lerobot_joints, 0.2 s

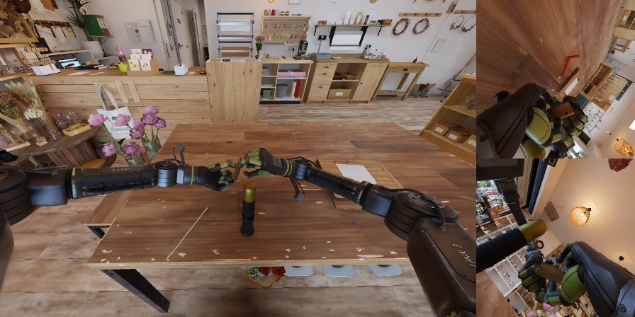R joints 72 35 -89 71 14 67 45, 507 -13 199, 9 95 -30, -33 31 89, 25, tips 17 19 107, 17 74 108, 6 44 74, -10 41 66, -21 39 59. L joints 93 42 -113 97 12 22 -129, 514 -7 202, 0 -94 34, -34 32 88, 12, tips 17 -28 107, 17 -65 108, 7 -45 63, -11 -43 56, -22 -41 51. Torso joints 329. Base. Head -1 37. Camera 110 -1 551, 79 -1 -61, -1 -100 0
{"right_j1.pos": 71.8, "right_j2.pos": 35.1, "right_j3.pos": -88.7, "right_j4.pos": 71.0, "right_j5.pos": 14.4, "right_j6.pos": 67.4, "right_j7.pos": 45.5, "right_grip.pos": 26, "right_thumb_x.pos": 16.8, "right_thumb_y.pos": 19.2, "right_thumb_z.pos": 106.8, "right_index_x.pos": 16.6, "right_index_y.pos": 74.2, "right_index_z.pos": 107.8, "right_middle_x.pos": 6.2, "right_middle_y.pos": 43.6, "right_middle_z.pos": 74.2, "right_ring_x.pos": -9.7, "right_ring_y.pos": 40.5, "right_ring_z.pos": 66.5, "right_little_x.pos": -20.9, "right_little_y.pos": 38.8, "right_little_z.pos": 59.3, "left_j1.pos": 93.0, "left_j2.pos": 42.3, "left_j3.pos": -113.2, "left_j4.pos": 97.5, "left_j5.pos": 12.0, "left_j6.pos": 22.4, "left_j7.pos": -129.3, "left_grip.pos": 12, "left_thumb_x.pos": 17.2, "left_thumb_y.pos": -28.1, "left_thumb_z.pos": 106.7, "left_index_x.pos": 17.4, "left_index_y.pos": -65.0, "left_index_z.pos": 108.0, "left_middle_x.pos": 6.5, "left_middle_y.pos": -45.1, "left_middle_z.pos": 62.5, "left_ring_x.pos": -10.5, "left_ring_y.pos": -43.1, "left_ring_z.pos": 56.1, "left_little_x.pos": -21.5, "left_little_y.pos": -41.5, "left_little_z.pos": 51.0, "t1.pos": 328.7, "forward.pos": 0.0, "left.pos": 0.0, "turn_left.pos": 0.0, "pan.pos": -0.7, "tilt.pos": 37.4}

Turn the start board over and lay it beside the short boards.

{"right_j1.pos": 71.3, "right_j2.pos": 34.2, "right_j3.pos": -88.2, "right_j4.pos": 70.6, "right_j5.pos": 14.6, "right_j6.pos": 66.4, "right_j7.pos": 44.5, "right_grip.pos": 26, "right_thumb_x.pos": 16.8, "right_thumb_y.pos": 19.0, "right_thumb_z.pos": 106.9, "right_index_x.pos": 16.6, "right_index_y.pos": 74.3, "right_index_z.pos": 107.8, "right_middle_x.pos": 6.2, "right_middle_y.pos": 43.6, "right_middle_z.pos": 74.3, "right_ring_x.pos": -9.7, "right_ring_y.pos": 40.6, "right_ring_z.pos": 66.6, "right_little_x.pos": -20.8, "right_little_y.pos": 38.8, "right_little_z.pos": 59.4, "left_j1.pos": 93.0, "left_j2.pos": 42.2, "left_j3.pos": -113.2, "left_j4.pos": 97.5, "left_j5.pos": 12.0, "left_j6.pos": 22.4, "left_j7.pos": -129.3, "left_grip.pos": 0, "left_thumb_x.pos": 17.0, "left_thumb_y.pos": -34.0, "left_thumb_z.pos": 103.7, "left_index_x.pos": 18.4, "left_index_y.pos": -58.0, "left_index_z.pos": 104.9, "left_middle_x.pos": 6.5, "left_middle_y.pos": -44.6, "left_middle_z.pos": 62.9, "left_ring_x.pos": -10.8, "left_ring_y.pos": -43.4, "left_ring_z.pos": 55.9, "left_little_x.pos": -21.1, "left_little_y.pos": -41.4, "left_little_z.pos": 51.3, "t1.pos": 328.7, "forward.pos": 0.1, "left.pos": 0.0, "turn_left.pos": 0.0, "pan.pos": -0.6, "tilt.pos": 37.4}
